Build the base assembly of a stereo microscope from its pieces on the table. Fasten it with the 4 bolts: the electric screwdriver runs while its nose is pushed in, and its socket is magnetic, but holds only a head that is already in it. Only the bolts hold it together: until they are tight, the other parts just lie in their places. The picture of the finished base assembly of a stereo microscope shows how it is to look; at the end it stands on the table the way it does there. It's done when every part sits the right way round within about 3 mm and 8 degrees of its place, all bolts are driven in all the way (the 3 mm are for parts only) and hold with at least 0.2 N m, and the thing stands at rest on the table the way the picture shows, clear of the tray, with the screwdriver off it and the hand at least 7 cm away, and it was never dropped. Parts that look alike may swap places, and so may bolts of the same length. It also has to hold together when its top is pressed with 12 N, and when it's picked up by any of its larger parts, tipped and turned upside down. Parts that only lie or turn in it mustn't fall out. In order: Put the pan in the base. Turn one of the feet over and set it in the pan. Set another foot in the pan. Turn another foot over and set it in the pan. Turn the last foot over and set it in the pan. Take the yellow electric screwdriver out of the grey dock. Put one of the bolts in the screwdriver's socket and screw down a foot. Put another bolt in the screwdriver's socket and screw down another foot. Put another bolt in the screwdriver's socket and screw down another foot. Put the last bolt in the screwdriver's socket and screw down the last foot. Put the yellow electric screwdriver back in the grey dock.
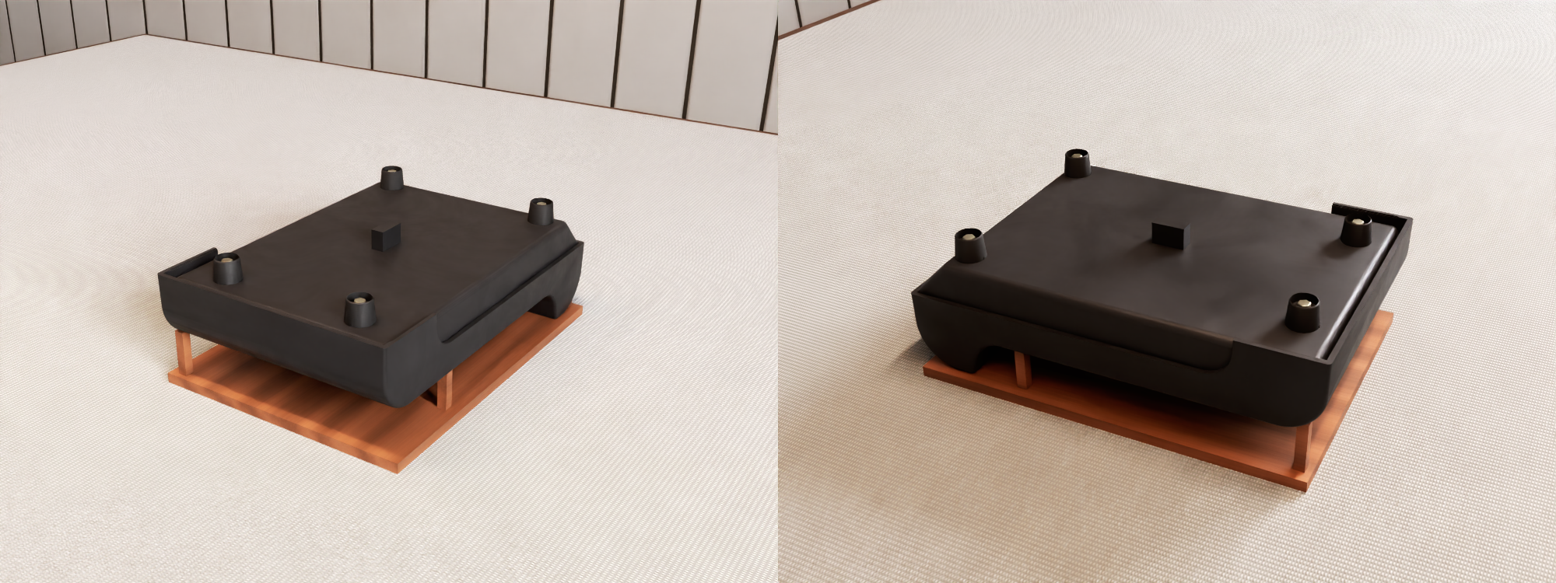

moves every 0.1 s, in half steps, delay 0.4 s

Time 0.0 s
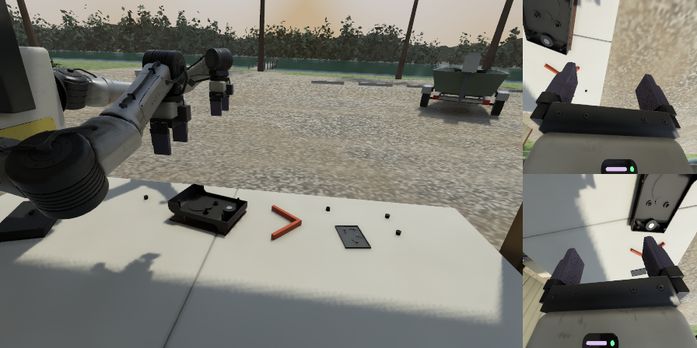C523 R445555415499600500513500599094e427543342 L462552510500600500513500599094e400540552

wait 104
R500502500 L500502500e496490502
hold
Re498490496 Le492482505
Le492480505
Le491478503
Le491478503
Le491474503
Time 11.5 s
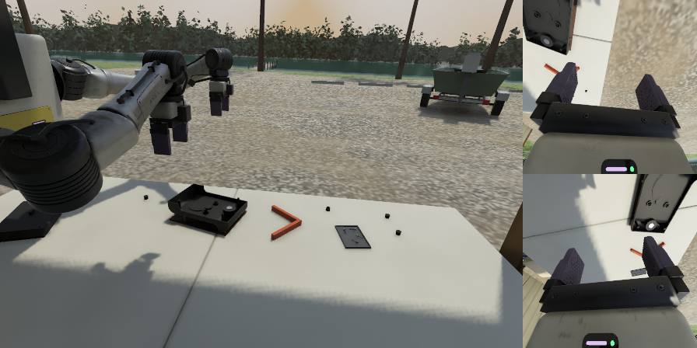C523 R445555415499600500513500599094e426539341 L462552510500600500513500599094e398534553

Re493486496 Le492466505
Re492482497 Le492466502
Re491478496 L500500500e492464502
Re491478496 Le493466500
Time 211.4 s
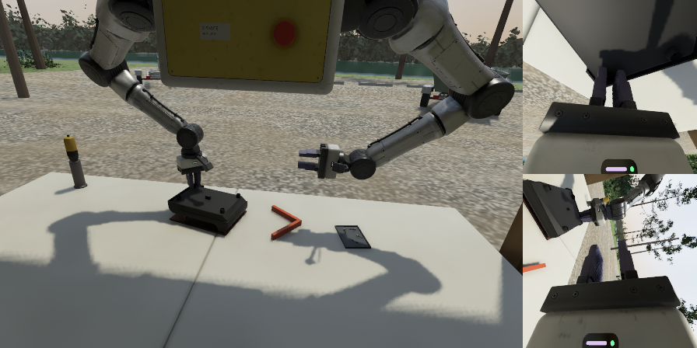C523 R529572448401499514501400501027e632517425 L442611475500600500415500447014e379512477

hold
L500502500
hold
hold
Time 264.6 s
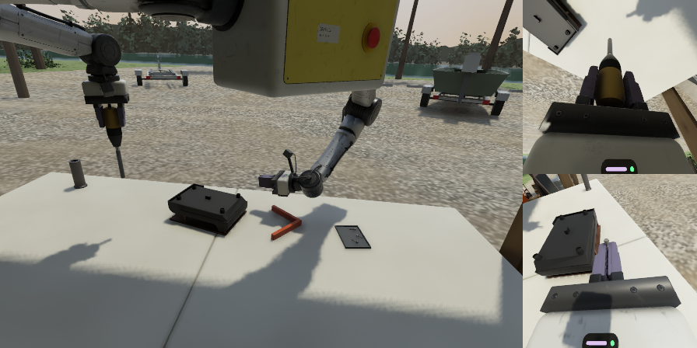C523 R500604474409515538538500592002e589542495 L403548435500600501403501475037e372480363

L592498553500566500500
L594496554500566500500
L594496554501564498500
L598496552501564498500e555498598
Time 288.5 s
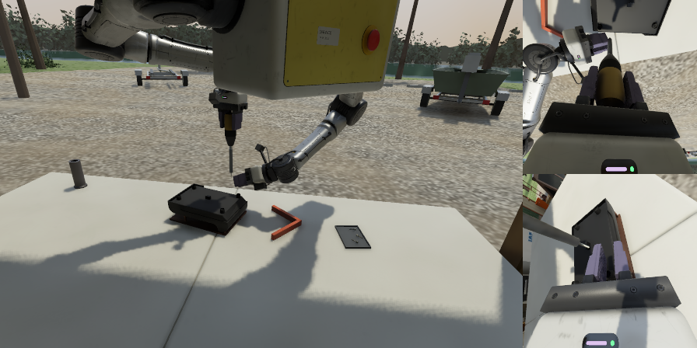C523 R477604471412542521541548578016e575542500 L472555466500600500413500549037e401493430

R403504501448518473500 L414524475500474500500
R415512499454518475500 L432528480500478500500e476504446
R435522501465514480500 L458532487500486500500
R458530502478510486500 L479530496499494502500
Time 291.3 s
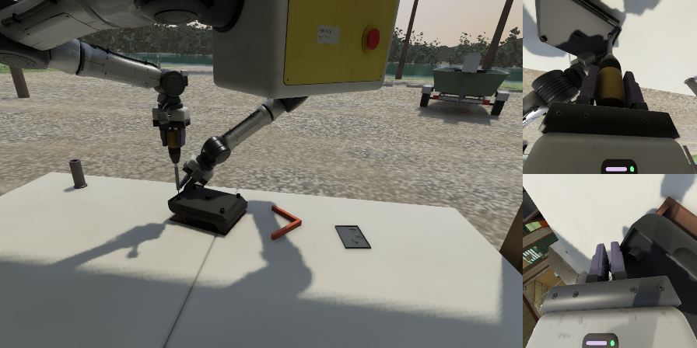C523 R432611472434574490573567509008e526532502 L433567455500600500400500509037e381496398

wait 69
L500500500
L500504500
L500508500
L500508500
L500508500
L501508498
hold
L501502498
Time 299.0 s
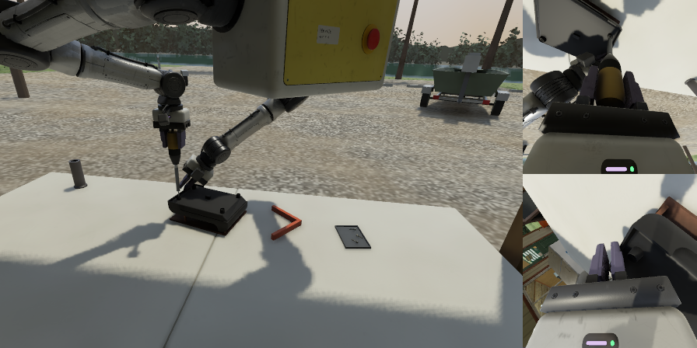C523 R432611472434574490573567509008e526532502 L433569456500600500400500509037e381497398

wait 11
L499500497
L499496497
hold
L500494500
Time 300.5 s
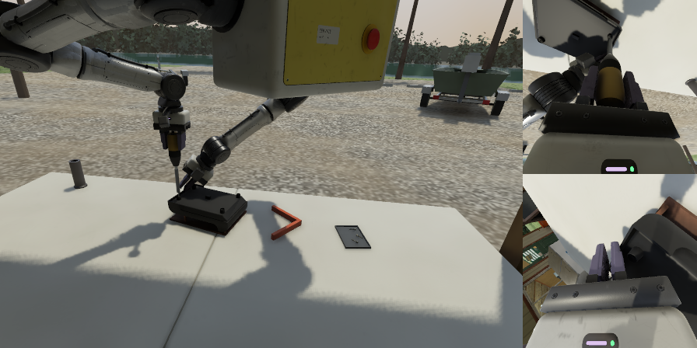C523 R432611472434574490574567509008e526532502 L433570456500600500400500509037e381498398

L502498501
L500502500
L501504498
L501502498
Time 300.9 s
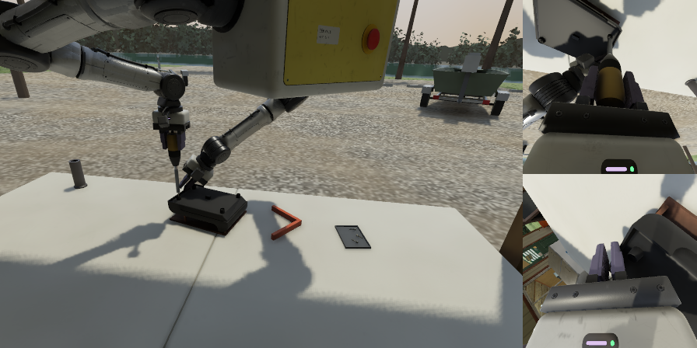C523 R432611472434574490573567509008e526532503 L433570455500600500400500509037e381497398

hold
L500500500
hold
hold
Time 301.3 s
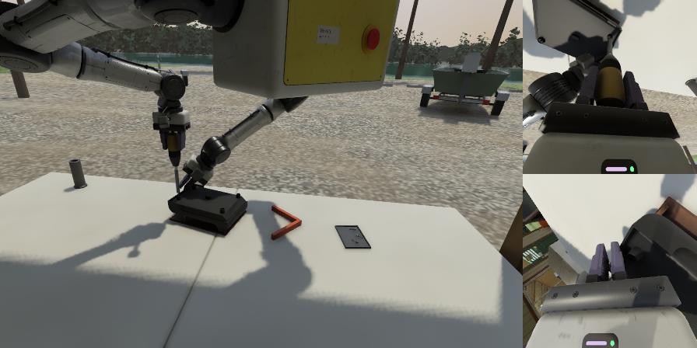C523 R432611472434574490573567509008e526532502 L433570455500600500400500509037e381498398

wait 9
L499500497
L498504499
L500506500
L500506500
L500504500
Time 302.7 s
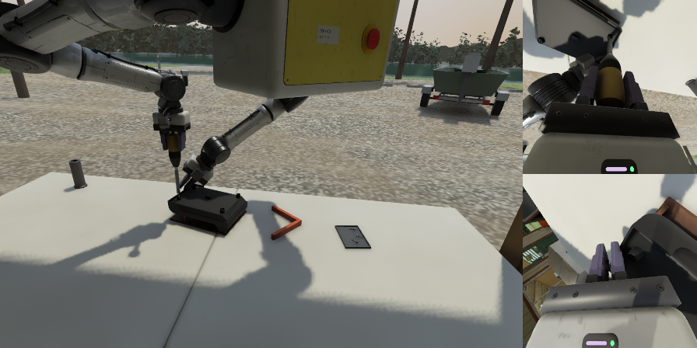C523 R432611472434574490573567509008e526532502 L433570455500600500400500509037e381498398

L500502500
hold
hold
hold
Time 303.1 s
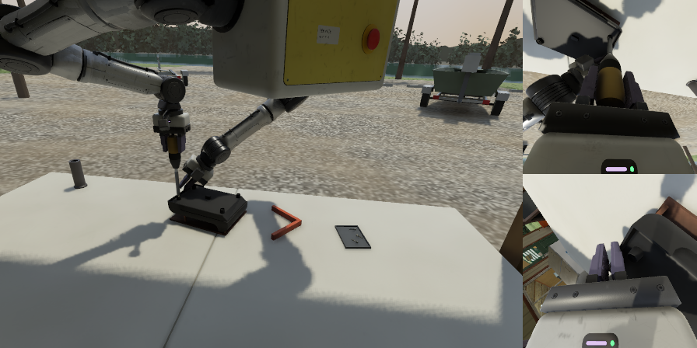C523 R432611472434574490573567509008e526532502 L433572455500600500400500509037e381499398

hold
hold
hold
hold
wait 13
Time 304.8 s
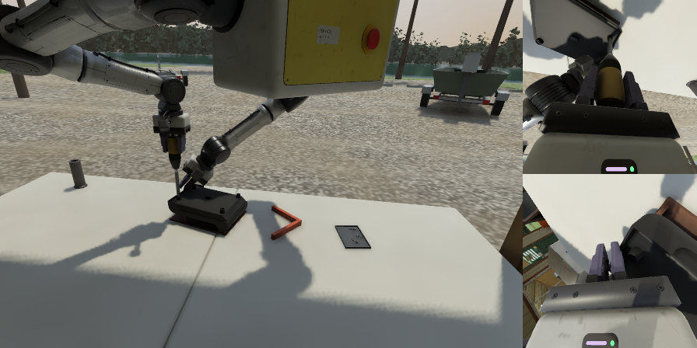C523 R432611472434574490573567509008e526532502 L433572455500600500400500509037e382499398

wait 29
L501500498
L499508497
L499514497
L499516497
L499512497
L498508496
L499508494
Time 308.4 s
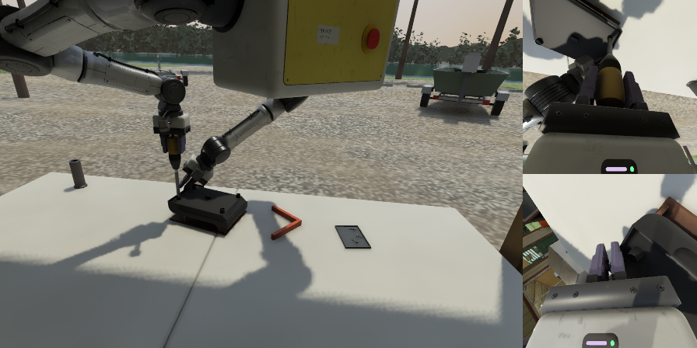C523 R432611472434574490573567509008e526532502 L433573455500600500400500509037e382499398

L501508491
L503508492
L504510493
L505510496
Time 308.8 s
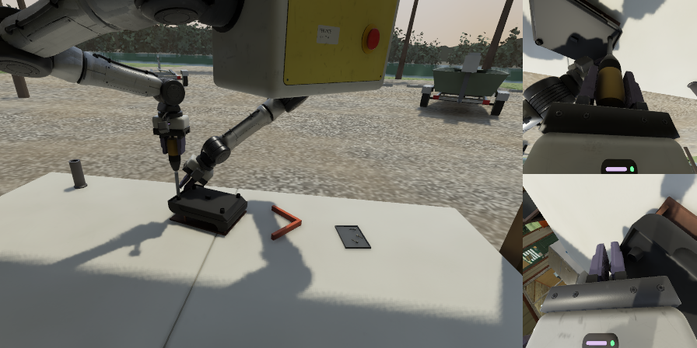C523 R432611472434574490573567509008e526532502 L433573455501600500400501509037e382500398

L504508498
L503508499
L502508501
L500508500
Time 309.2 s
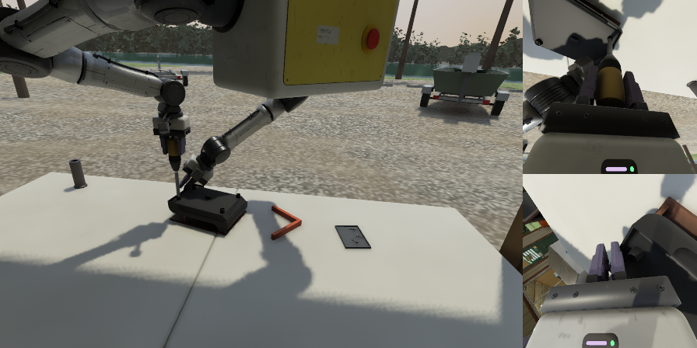C523 R432611472434574490574567509008e526532502 L433574455500600501400500509037e382500397

L499508497
L502508494
L502508494
hold
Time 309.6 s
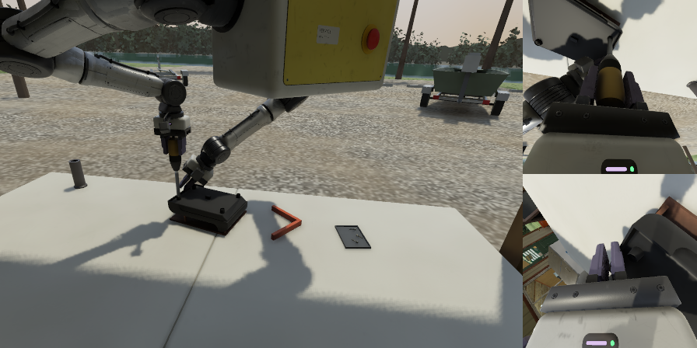C523 R432611472434574490574567509008e526532502 L433574455500600499400500509037e382500399

hold
hold
Le512580460
hold
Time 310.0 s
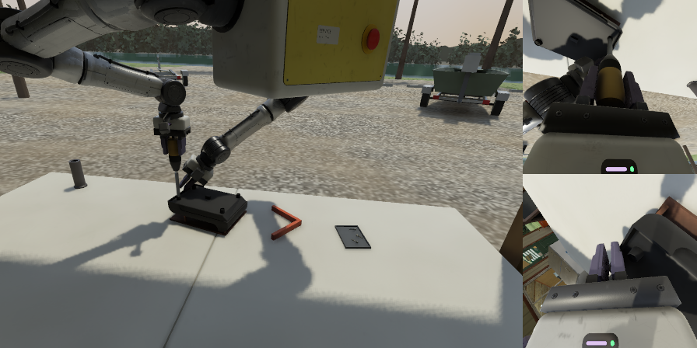C523 R432611472434574490574567509008e526532502 L433574455500600500400500509037e382500398

hold
hold
L499510497
L501512496
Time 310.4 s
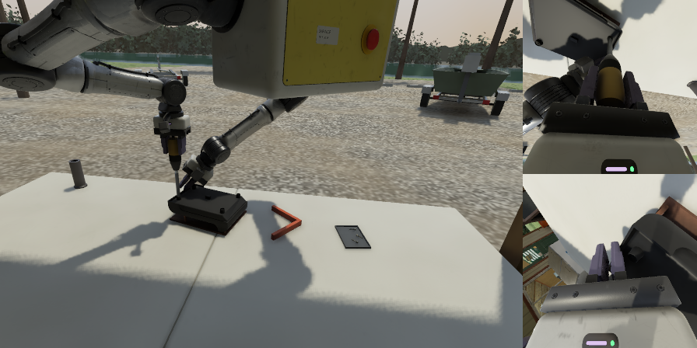C523 R432611472434574490574567509008e526532503 L433574455500600500400500509036e383507395

L501512496
hold
L501512496
L501514496
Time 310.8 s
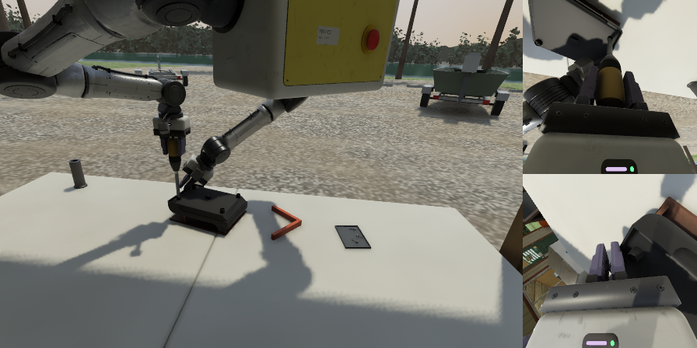C523 R432611472434574490574567509008e526532503 L433574455500600500400500509037e383510393

hold
hold
hold
hold
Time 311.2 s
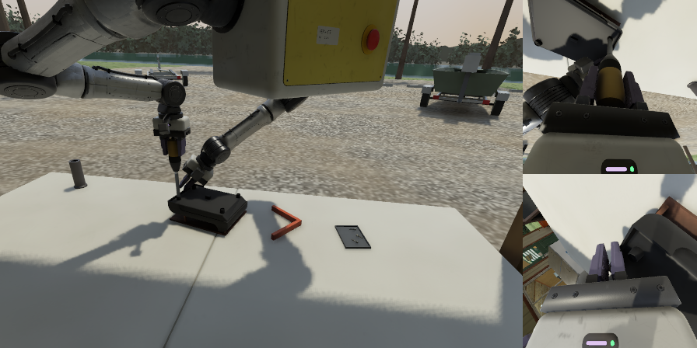C523 R432611472434574490574567509008e526532503 L433574455500600500400500509037e383510393

hold
hold
L502514497
hold
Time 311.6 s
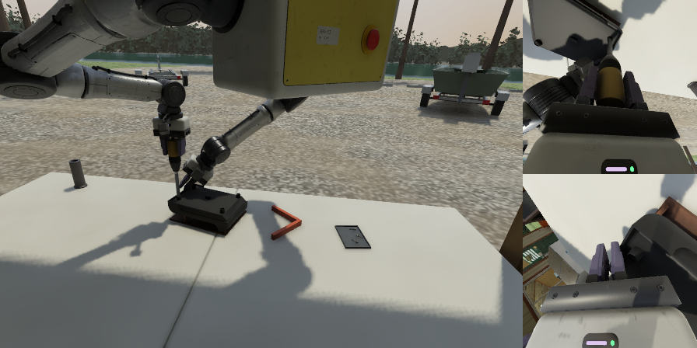C523 R432611472434574490574567509008e526532503 L433574455500600500400500509037e383510393

hold
L502514494
hold
hold
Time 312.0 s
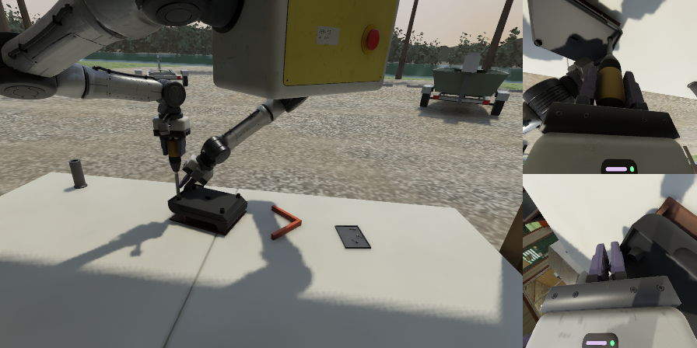C523 R432611472434574490574567509008e526532503 L433574455500600500400500509037e383510393

hold
hold
hold
hold
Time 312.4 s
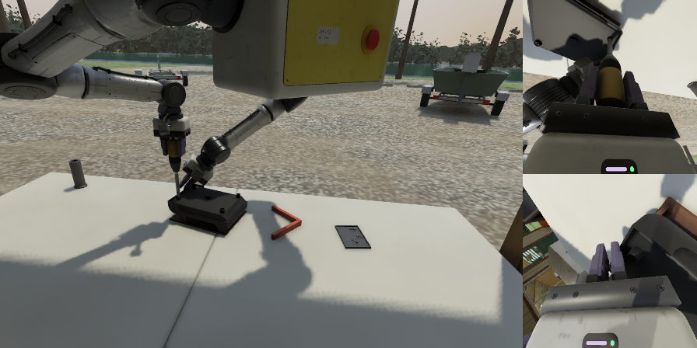C523 R432611472434574490574567509008e526532503 L433575455500600500400500509037e383510393

L501514496
hold
hold
hold
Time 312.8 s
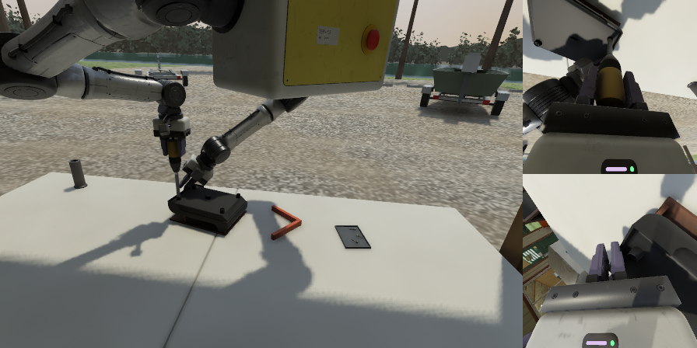C523 R432611472434574490574567509008e526532503 L433575455500600500400500509037e383510393

hold
L502514497
hold
hold
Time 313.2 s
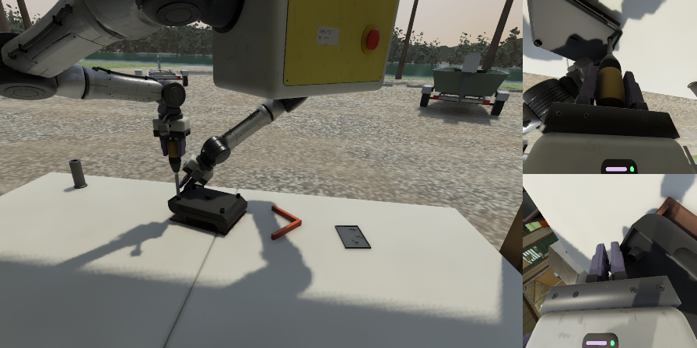C523 R432611472434574490574567509008e526532503 L433575455500600500400500509037e383510393

L502514494
hold
hold
hold
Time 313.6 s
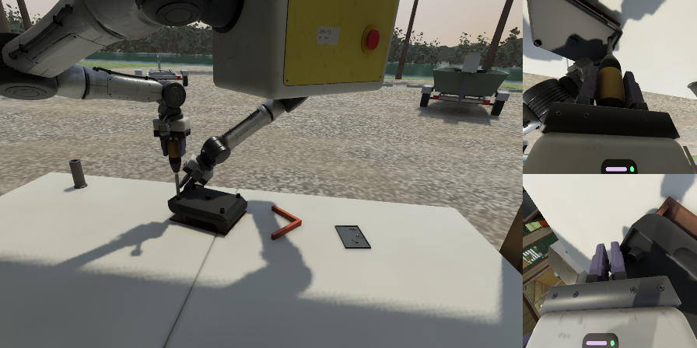C523 R432611472434574490574567509008e526532503 L433575455500600500400500509037e383510393

hold
hold
L501514496
hold
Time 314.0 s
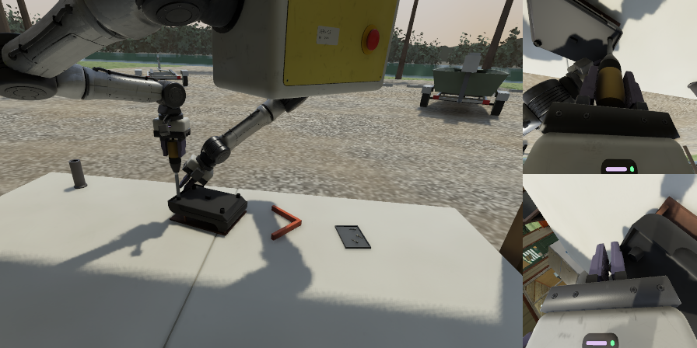C523 R432611472434574490574567509008e526532503 L433575455500600500400500509037e383511393

hold
L503514495
hold
hold
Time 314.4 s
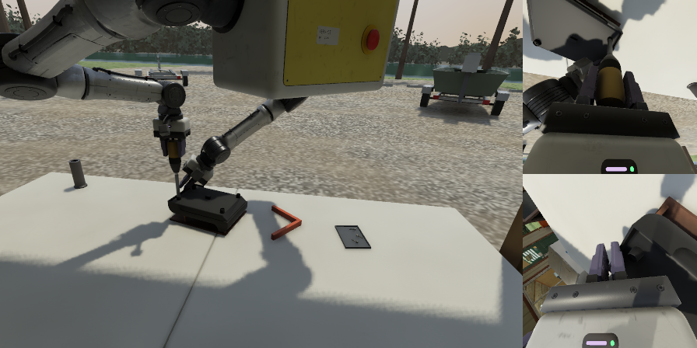C523 R432611472434574490574567509008e526532503 L433575455500600500400500508037e383511393

hold
L501516496
hold
L502514494
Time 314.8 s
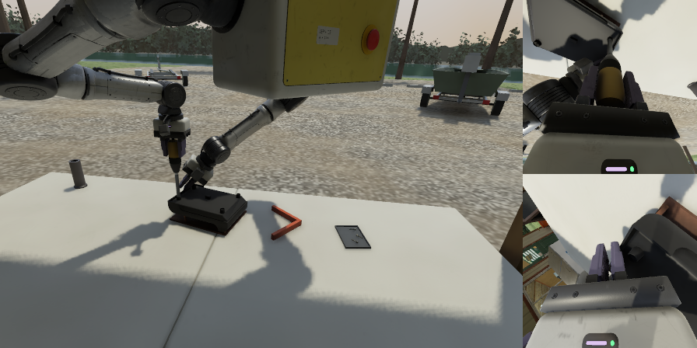C523 R432611472434574490574567509008e526532503 L433575455500600500400500509037e384511393

hold
hold
hold
hold
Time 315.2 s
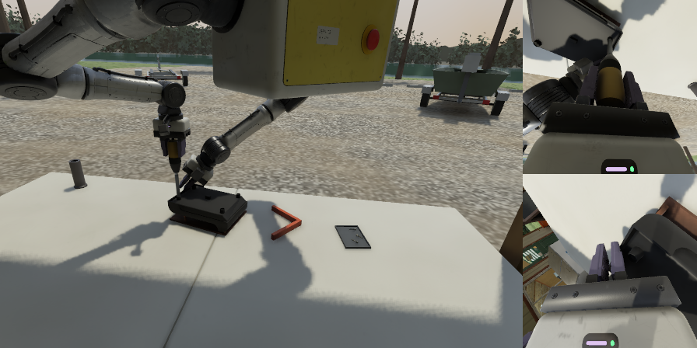C523 R432611472434574490574567509008e526532503 L433575455500600500400500509037e383511393

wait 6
Le576670428
hold
L497512493
L494508494
L498502499
L503494499
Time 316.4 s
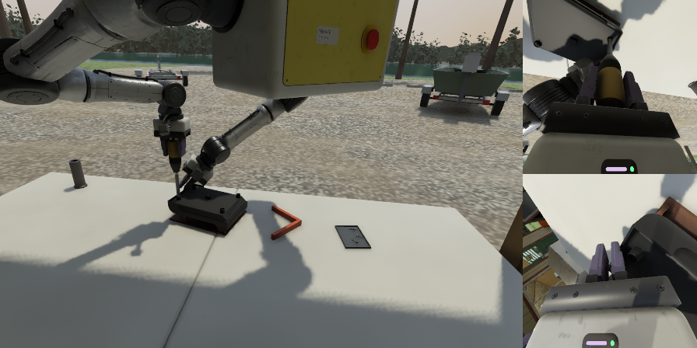C523 R432611472434574490574567509009e526532503 L433575455499600499401499511037e386518391

L501490498
L500488500
L500482500
L502486501
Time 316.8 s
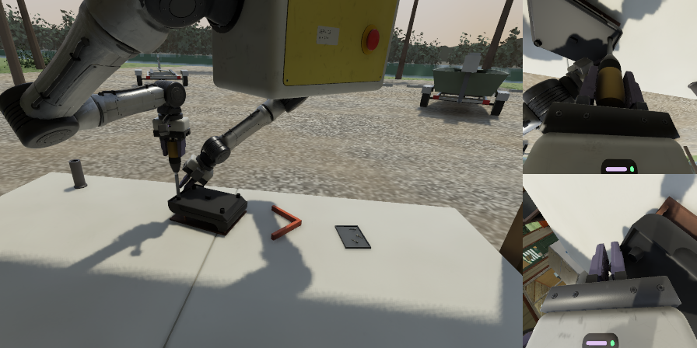C523 R432611472434574490574567509008e526532503 L433575455500600500400500509037e393531384

hold
hold
hold
hold
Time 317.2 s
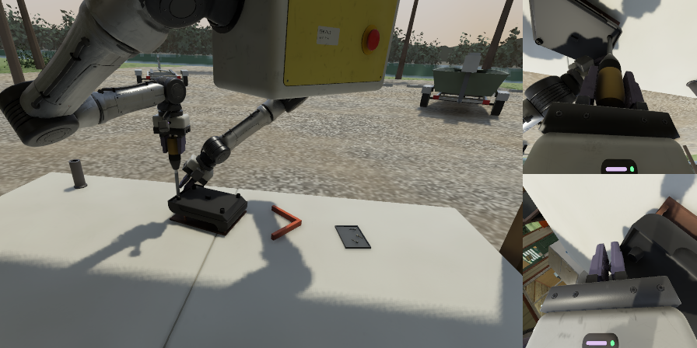C523 R432611472433574490573567509008e526532503 L433572455500600500400500509037e392530385

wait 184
L500496500
R503504499 L500490500
R504494498499502497500 L501482498
R513480494496504495500 L501476498
R525468490492510495500 L502472501
R546470487484522492500 L499476502
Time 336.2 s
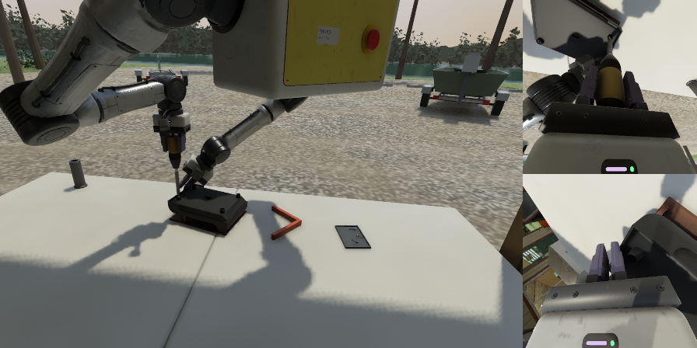C523 R432611472433574490573567509008e526532503 L433571455500600500400500509037e392530385

R571482479475532486500 L499484502
R591492471473538483500 L501494498
R600498467472542481500
R603504467470546480500
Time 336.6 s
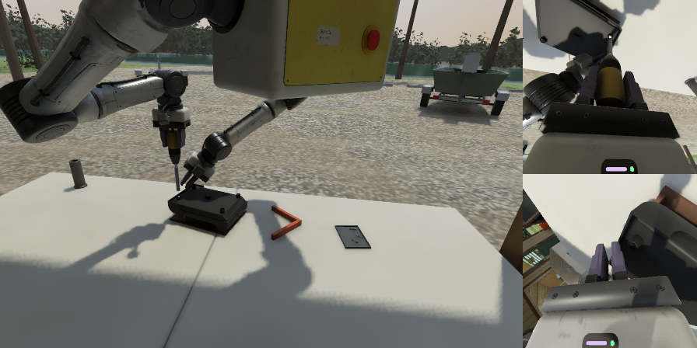C523 R435607470435576491576565504009e528531505 L433567455500600500400500509037e391529386

R603508467472548481500 L500498500
R603508467473548483500e585526479
R603506467473548483500
R602508468476548482500
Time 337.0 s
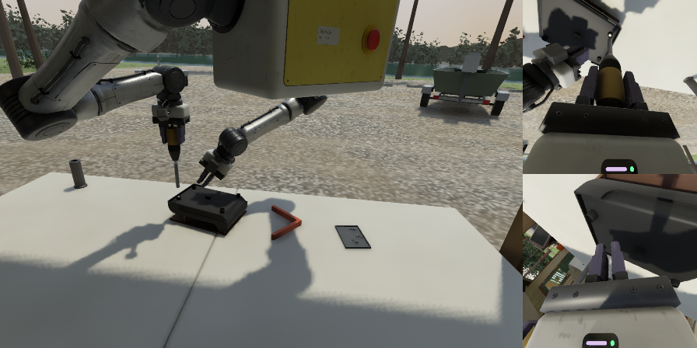C523 R453604465443582492579553470009e545536506 L433565455500600500400500509037e391528386

R603510467478548483500
R603510467479550481500
R603510467480552482500
R602510468482552484500
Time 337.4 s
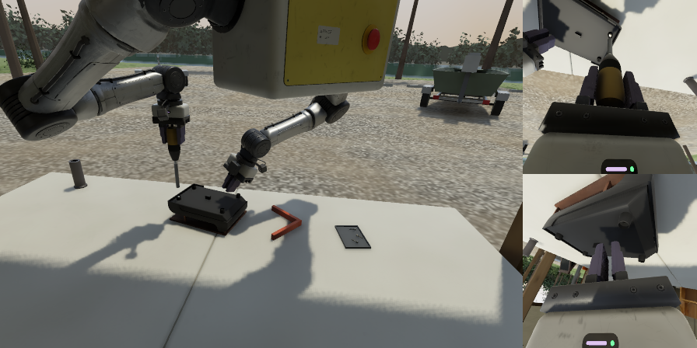C523 R476606457452588494567532433009e565541502 L433565455500600500400500509037e391528386

R602510468482552484500
R602512468485552483500e576490464
R603512467488552482500
R603512467489554483500
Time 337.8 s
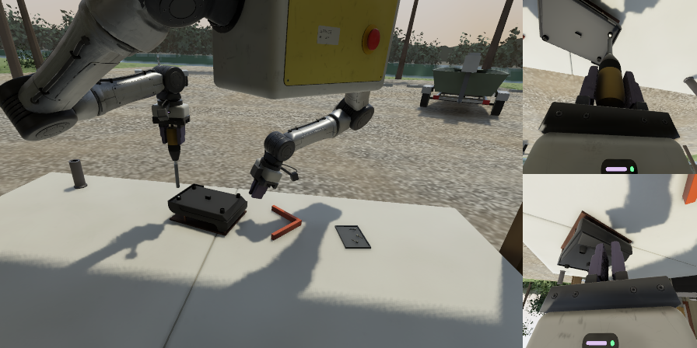C523 R499607450463593495539511409009e584545494 L433565455500600500400500509037e391528386

R603514467489554483500
R603514467491554485500
R602514468493554486500e560470467
R601516466494556484500
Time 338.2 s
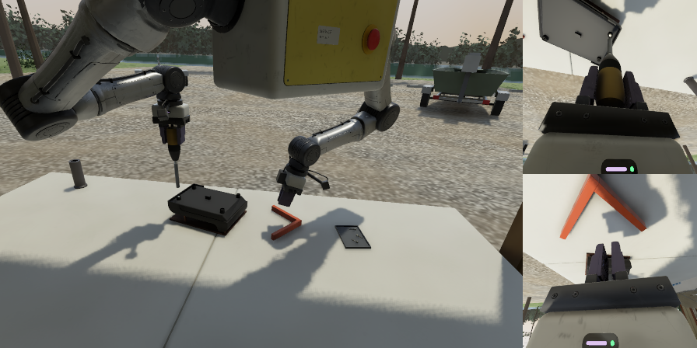C523 R522610443474596497501497400009e601543485 L433565455500600500400500509037e391528386

R600516467495556485500
R597520468497554486500
R590524472499548487500
R566528479499536490500
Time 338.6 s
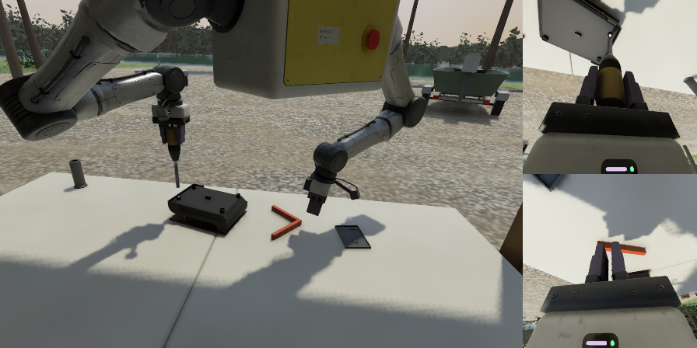C523 R545613435485599499460493409009e616537476 L433565455500600500400500509037e391528386

R544528488500526493500
R520522494
R506516499
R500508500500500500500
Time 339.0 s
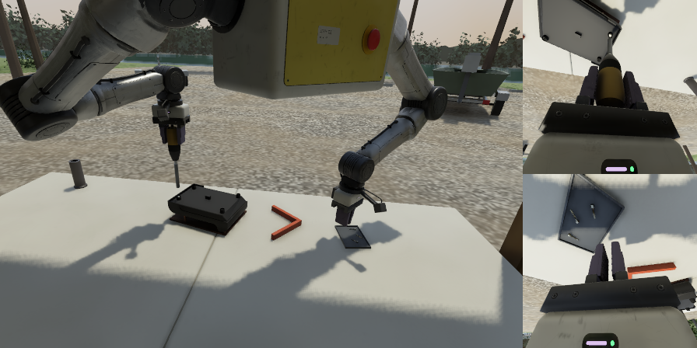C523 R566617429496600500426497433009e627531469 L433565455500600500400500509037e391528386

hold
hold
hold
hold
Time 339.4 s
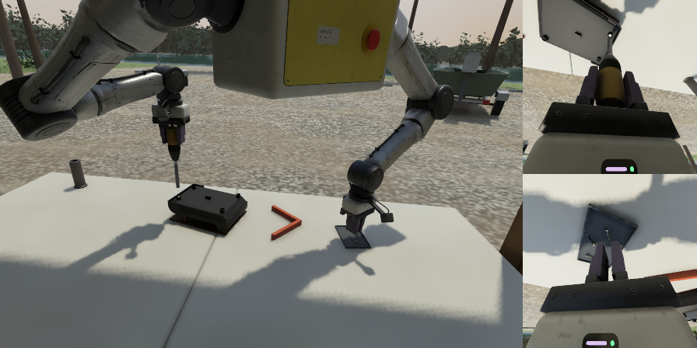C523 R572622427499600501419500442009e628531466 L433565455500600500400500509037e391528386

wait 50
R499506502
R499516502e491508503
R498524503
R497528505500498500500
R499528502
R498522499
